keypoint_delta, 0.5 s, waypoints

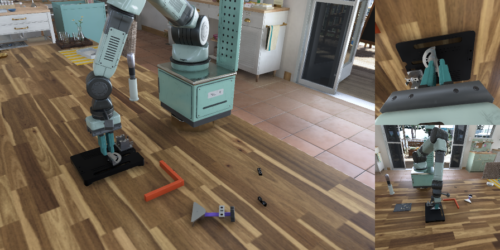R -259 544 839, 0 100 -1, -80 -1 -59, 14. Camera 613, 0 47 88, 100 -1 0

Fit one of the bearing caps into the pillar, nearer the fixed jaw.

R532487463499500515515500479
